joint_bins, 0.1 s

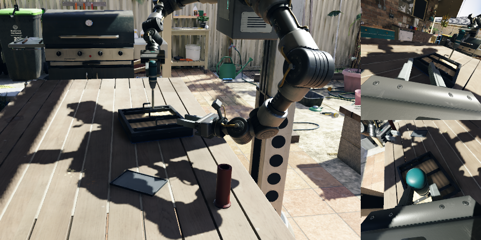R joints 77 41 -112 116 -19 -1 -118, 424 -66 208, 1 77 -64, 100 -1 0, 36. L joints -21 59 -55 101 45 32 -140, 312 323 131, 81 -58 -2, -58 -81 1, 40. Torso joints 846. Base. Camera 407 1458 543, -7 -94 -34, -100 7 2

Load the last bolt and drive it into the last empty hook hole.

129 128 128 128 128 128 129 61 128 128 128 128 128 128 128 94 128 128 128 128
